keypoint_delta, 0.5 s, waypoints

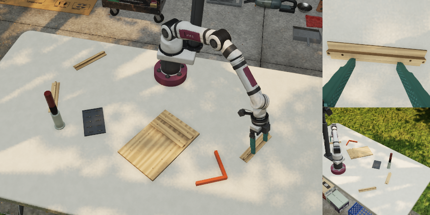R 431 1214 789, 19 96 -19, 71 0 71, 80. Camera 1241, 1 77 63, 100 -1 0

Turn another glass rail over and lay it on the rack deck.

R502480499499501503501500500
